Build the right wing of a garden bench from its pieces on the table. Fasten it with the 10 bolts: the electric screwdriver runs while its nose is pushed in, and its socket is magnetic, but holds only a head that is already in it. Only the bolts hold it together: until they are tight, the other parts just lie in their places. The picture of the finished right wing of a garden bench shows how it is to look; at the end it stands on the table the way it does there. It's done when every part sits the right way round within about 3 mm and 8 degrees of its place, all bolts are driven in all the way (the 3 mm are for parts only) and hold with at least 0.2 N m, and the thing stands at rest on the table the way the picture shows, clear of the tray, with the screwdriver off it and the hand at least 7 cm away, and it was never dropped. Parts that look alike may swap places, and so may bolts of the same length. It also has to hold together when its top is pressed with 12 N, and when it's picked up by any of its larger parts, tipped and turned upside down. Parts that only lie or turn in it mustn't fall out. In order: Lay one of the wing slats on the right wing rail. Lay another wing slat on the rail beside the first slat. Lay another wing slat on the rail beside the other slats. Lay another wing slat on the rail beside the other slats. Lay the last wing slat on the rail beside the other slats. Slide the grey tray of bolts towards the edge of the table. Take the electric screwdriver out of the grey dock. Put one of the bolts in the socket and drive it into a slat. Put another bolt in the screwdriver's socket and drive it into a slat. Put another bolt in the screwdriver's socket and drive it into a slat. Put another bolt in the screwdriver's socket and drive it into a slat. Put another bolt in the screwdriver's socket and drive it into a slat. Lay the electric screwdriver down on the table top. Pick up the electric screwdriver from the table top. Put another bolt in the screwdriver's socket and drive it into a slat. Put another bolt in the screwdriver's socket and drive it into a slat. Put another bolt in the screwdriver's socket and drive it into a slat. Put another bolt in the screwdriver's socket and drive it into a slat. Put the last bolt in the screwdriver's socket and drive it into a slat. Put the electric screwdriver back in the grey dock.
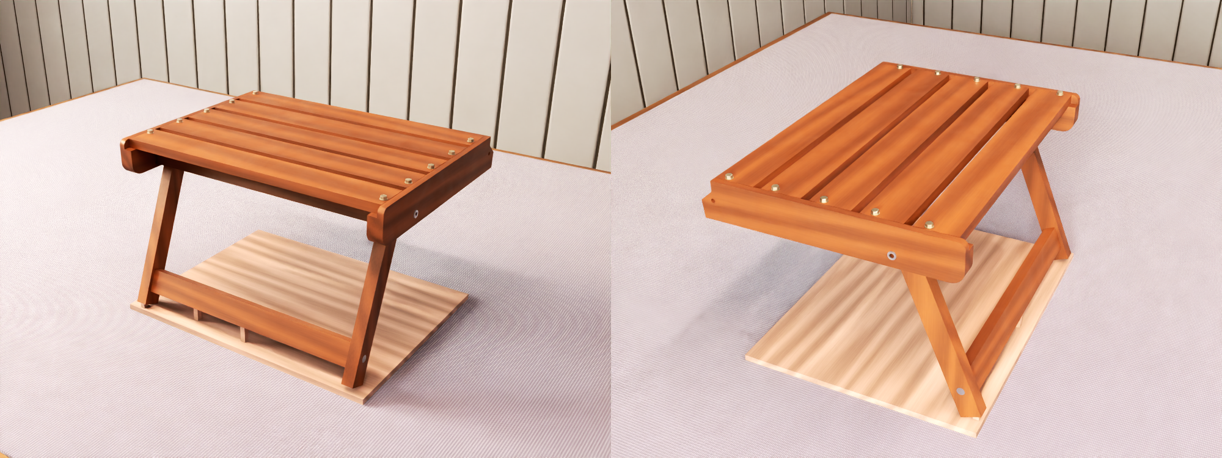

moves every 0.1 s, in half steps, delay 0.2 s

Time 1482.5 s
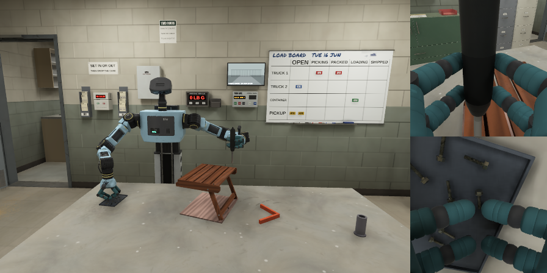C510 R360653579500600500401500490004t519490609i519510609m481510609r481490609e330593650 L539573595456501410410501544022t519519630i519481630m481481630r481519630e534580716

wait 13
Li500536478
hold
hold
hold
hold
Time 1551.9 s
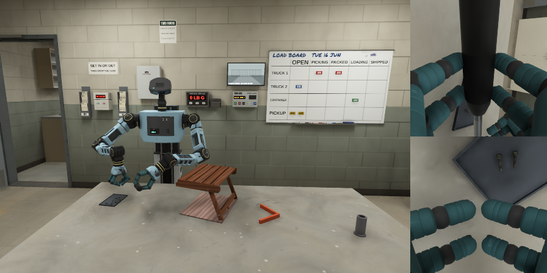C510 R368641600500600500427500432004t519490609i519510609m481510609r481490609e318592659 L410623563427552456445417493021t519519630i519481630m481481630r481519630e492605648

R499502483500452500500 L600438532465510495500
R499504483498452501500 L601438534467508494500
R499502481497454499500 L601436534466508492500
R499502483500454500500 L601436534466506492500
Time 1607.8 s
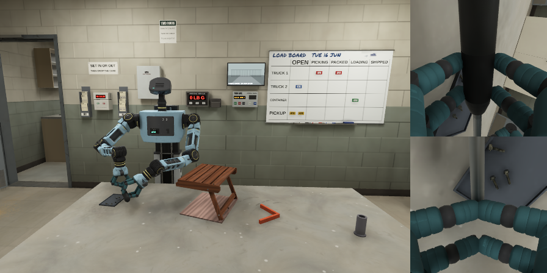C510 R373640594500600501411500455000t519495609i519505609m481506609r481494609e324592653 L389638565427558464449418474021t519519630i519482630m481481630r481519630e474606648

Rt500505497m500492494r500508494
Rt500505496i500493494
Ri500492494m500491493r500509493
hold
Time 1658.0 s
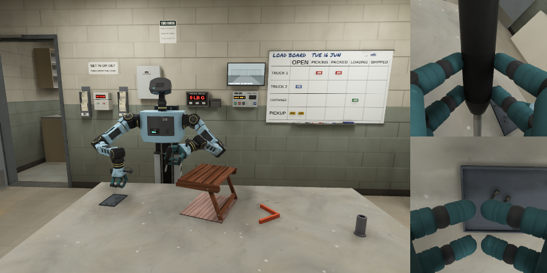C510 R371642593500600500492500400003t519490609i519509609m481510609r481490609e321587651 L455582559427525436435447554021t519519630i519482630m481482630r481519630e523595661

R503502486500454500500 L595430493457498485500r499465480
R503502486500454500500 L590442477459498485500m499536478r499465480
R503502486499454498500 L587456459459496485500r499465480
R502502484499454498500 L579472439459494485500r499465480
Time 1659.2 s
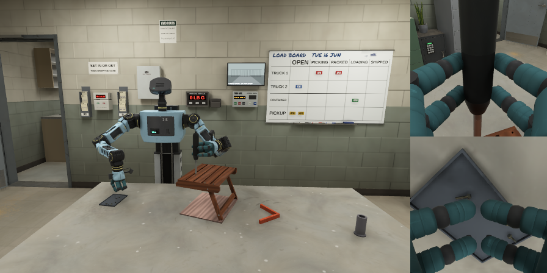C510 R373644585500600500569500428003t519490609i519509609m481510609r481490609e326584645 L489572539433501426426499567021t519519630i519482630m481482630r481519630e517595653

R503502486500452500500 Lr499465480
R503502486498454501500 Lr499465480
R503502486498454501500 Lr499465480
R503502486500454500500 Lr499465480
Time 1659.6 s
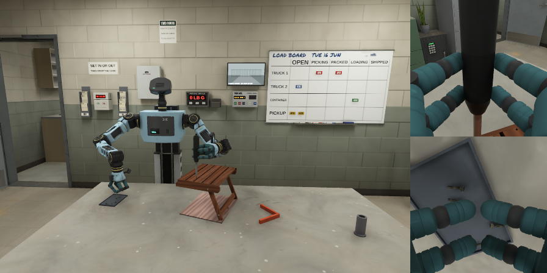C510 R373644582500600500587500450003t519490609i519509609m481510609r481490609e328583643 L489573539433501426426500567021t519519630i519482630m481482630r481519630e517595653

R503502486500452500500 Lr499465480
R503502486500452500500 Lr499465480
R503500486499452498500 Lr499465480
R501500487499454498500 Lr499465480
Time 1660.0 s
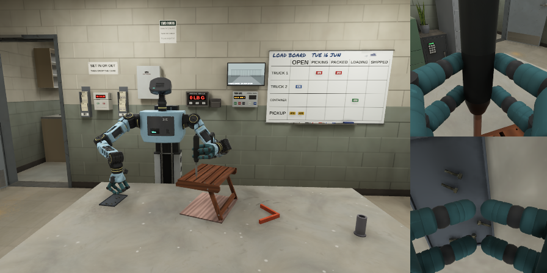C510 R374645579500600500597500477003t519490609i519509609m481510609r481490609e330582641 L489573539433501426426500567021t519519630i519482630m481482630r481519630e517595653

R501500487498454501500e514488486 Lr499465480
R503502486498454501500 Lr499465480
R503502486498454501500 Lr499465480
R503502486500454500500 Lr499465480
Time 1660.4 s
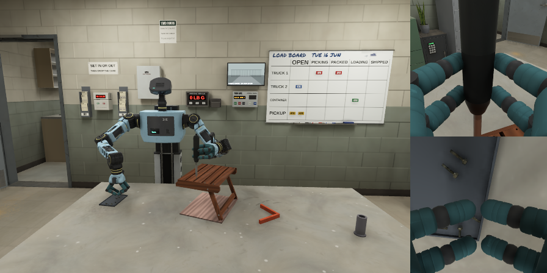C510 R375645576500600500600499504003t519490609i519509609m481510609r481490609e333580639 L489573539433501426426500567021t519519630i519482630m481482630r481519630e517595653

R501502487500452500500 Lr499465480
R503502486500452500500 Lr499465480
R502502488500452500500 Lr499465480
R503500486497454499500 Lr499465480
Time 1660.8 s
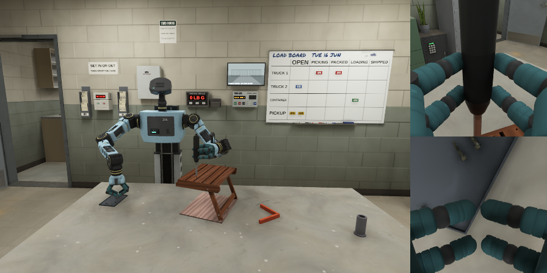C510 R375646573500600501595499532003t519490609i519509609m481510609r481490609e336579638 L489573539433501426426500567021t519519630i519482630m481482630r481519630e517595653

R503500486497454499500 Lr499465480
R501500487498454501500 Lr499465480
R501502487500454500500 Lr499465480
R502508488500458500500 Lr499465480
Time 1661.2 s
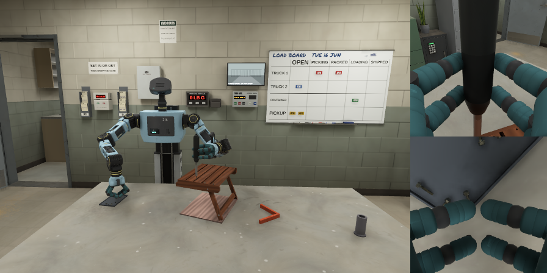C510 R376646570501600500582499557003t519490609i519509609m481510609r481490609e338578636 L489573539433501426426500567021t519519630i519482630m481482630r481519630e517595653

R502516490500462500500 Lr499465480
R501524493498472501500 Lr499465480
R500528496498480501500 Lr499465480
R500526500 Lr499465480
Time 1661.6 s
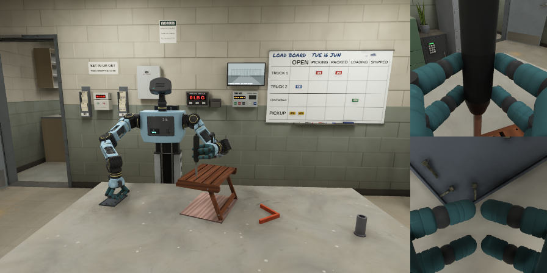C510 R376649568501600501567499574003t519490609i519509609m481510609r481490609e342578635 L489573539433501426425500567021t519519630i519482630m481482630r481519630e517595653

R498520501 Lr499465480
R499512503 Lr499465480
Lr499465480
Lr499465480
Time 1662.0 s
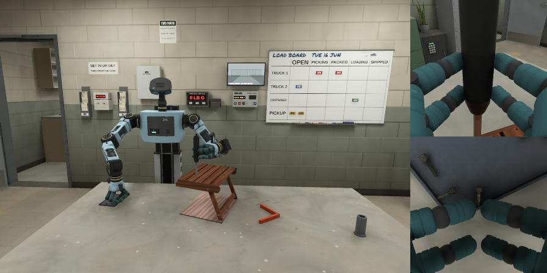C510 R376653567500600501563499577003t519490609i519509609m481510609r481490609e345580635 L489573539433501426426500567021t519519630i519482630m481482630r481519630e517595653

Lr499465480
Lr499465480
R497498503 Lr499465480
Lr499465480
Lr499465480
Lr499465480
Lr499465480
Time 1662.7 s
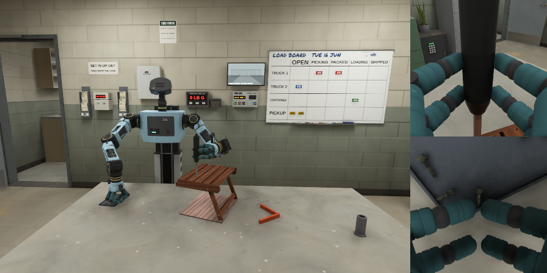C510 R376653568500600500563500577003t519490609i519509609m481510609r481490609e345580635 L489573539433501426426500567021t519519630i519482630m481482630r481519630e517595653

Lr499465480
Lr499465480
Lr499465480
Lr499465480
Lr499465480
Lr499465480
Lr499465480
Lr499465480
Lr499465480
Lr499465480
Lr499465480
Lr499465480
Lr499465480
Lr499465480
Lr499465480
Lr499465480
Lr499465480
Lr499465480
Lr499465480
Lr499465480
Lr499465480
Lr499465480
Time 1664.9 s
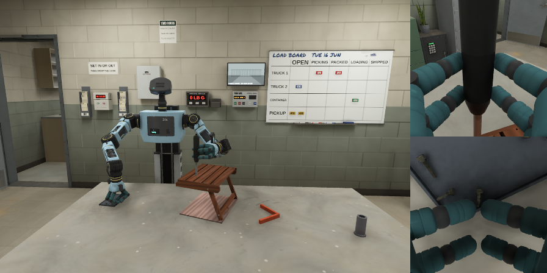C510 R376653568500600500563500577003t519490609i519509609m481510609r481490609e345580635 L489573539433501426426500567021t519519630i519482630m481482630r481519630e517595653

Lr499465480
Lr499465480
Lr499465480
Lr499465480
Lr499465480
Lr499465480
Lr499465480
Lr499465480
Lr499465480
Lr499465480
Lr499465480
Lr499465480
Lr499465480
Lr499465480
Lr499465480
Lr499465480
Lr499465480
Lr499465480
Lr499465480
L496498502r499465480
L497498499r499465480
L498498496r499465480
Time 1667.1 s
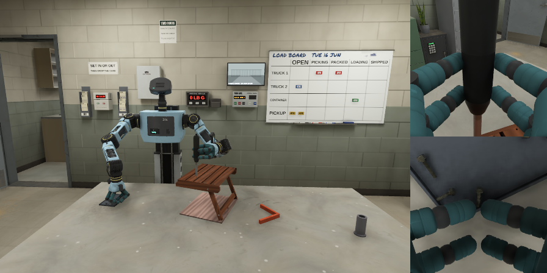C510 R376653568500600500563500577003t519490609i519509609m481510609r481490609e345580635 L489573539433501426426500567021t519519630i519482630m481482630r481519630e517595653

L498500490r499465480
L498500486r499465480
L498502484r499465480
L498502486r499465480
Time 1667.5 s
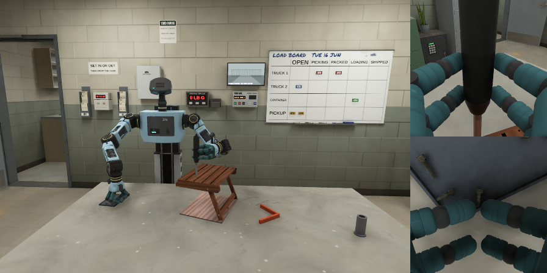C510 R376653568500600500563500577003t519490609i519509609m481510609r481490609e345580635 L489574538433501426426500567021t519519630i519482630m481482630r481519630e516595652

L499504492r499465480
L498504496r499465480
L498502501r499465480
L499502503r499465480
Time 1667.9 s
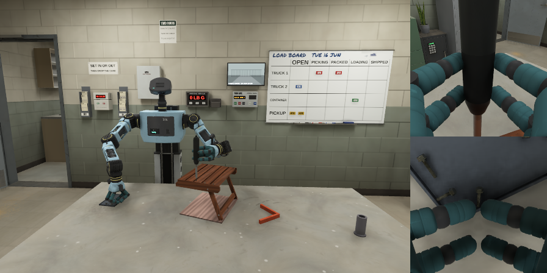C510 R376653567500600500563500577003t519490609i519509609m481510609r481490609e344580635 L489575535433501426426500567021t519519630i519482630m481482630r481519630e515594649

L499502503r499465480
Lr499465480
L497500503r499465480
Lr499465480
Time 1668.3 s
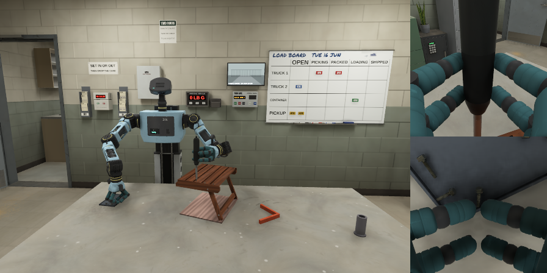C510 R376653568500600500563500577003t519490609i519509609m481510609r481490609e344580635 L489576534433501426426500567021t519519630i519482630m481482630r481519630e514594649

Lr499465480
Lr499465480
Lr499465480
Lr499465480
Lr499465480
Lr499465480
L499498503r499465480
L499500503r499465480
L497504503r499465480
L498504505m499536478r499465480
